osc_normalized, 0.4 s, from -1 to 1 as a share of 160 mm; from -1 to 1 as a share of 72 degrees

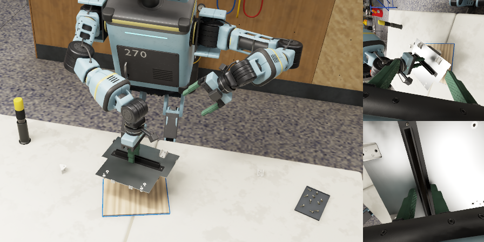R 548 52 142, 0 0 -100, 98 -21 0, 30. L 448 247 350, 0 -71 -71, 0 71 -71, 92. Base. Camera 1799 350 1291, -79 -9 -60, -16 98 7

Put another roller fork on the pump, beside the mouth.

[-0.001, -0.002, 0.049, 0.000, 0.000, 0.000, 0.46, 0.000, 0.000, 0.000, 0.000, 0.000, 0.000, -0.68, 0.000, 0.000, 0.000]
